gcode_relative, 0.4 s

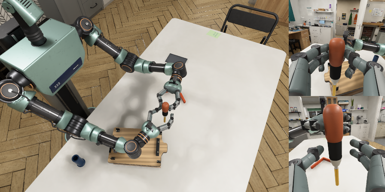R 653 92 256, 19 98 5, 98 -19 0, 55, tips 0 -37 146, 12 35 147, -12 36 147. L 649 105 306, 15 -99 -1, -99 -15 0, 27, tips 0 22 144, 12 -22 146, -12 -22 146. Base. Camera 832 -328 1088, -32 46 -83, 86 51 -5

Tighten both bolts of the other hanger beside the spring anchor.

T1 G91 G1 X-0.7 Y0.1 Z0.3 A0.0 B0.0 C0.0 S55.6
T2 G91 G1 X-0.2 Y0.6 Z0.1 A0.0 B0.0 C0.0 S12.2
M100 (base) 0.1 47.4 0.1
